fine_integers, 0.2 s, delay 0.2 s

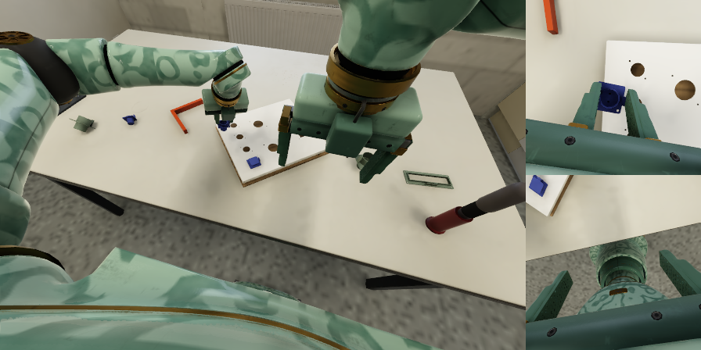R 348 -28 282, 0 0 -100, 0 -100 0, 110. L 578 250 108, 27 31 -91, 51 -85 -14, 31. Base. Head 15 58. Camera 169 18 513, 51 14 -85, 26 -97 0
34785,-2763,28223,31396,21,14,11000,57829,24975,10802,-27635,-7224,-5073,3096,0,0,0,2604,10128

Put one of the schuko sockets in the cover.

34789,-2724,28251,31402,23,17,11000,59206,21276,8736,-27547,-9961,-6057,2800,6,0,0,2600,10129
